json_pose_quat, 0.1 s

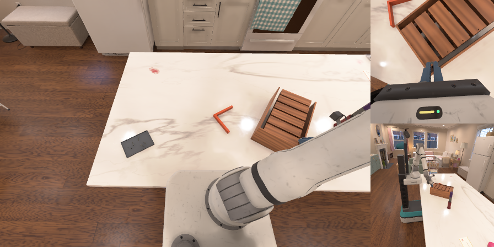R 294 -350 142, 41 25 -88, 42 -91 -6, 6. Base. Head 0 58. Camera -7 150 759, 53 0 -85, 0 -100 0
{"arm": {"position": [0.294, -0.350, 0.142], "rotation": [0.083, -0.948, -0.200, -0.235], "gripper": 0.006}, "base": [0.000, 0.000, 0.000], "head": [0.001, 1.010]}

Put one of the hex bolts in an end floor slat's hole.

{"arm": {"position": [0.294, -0.350, 0.140], "gripper": 0.000}}
